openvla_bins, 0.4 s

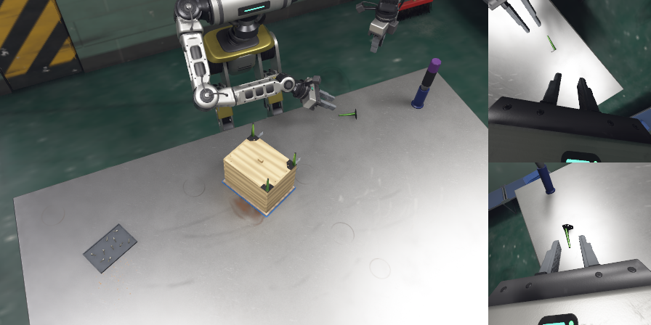R 325 -223 1729, 87 29 41, 0 82 -58, 34. L 457 -403 1600, 1 57 82, 59 -67 45, 30. Base. Camera 2148, -1 -57 -82

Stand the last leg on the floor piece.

121 135 123 128 131 132 78 122 137 122 129 131 132 69 135 129 161
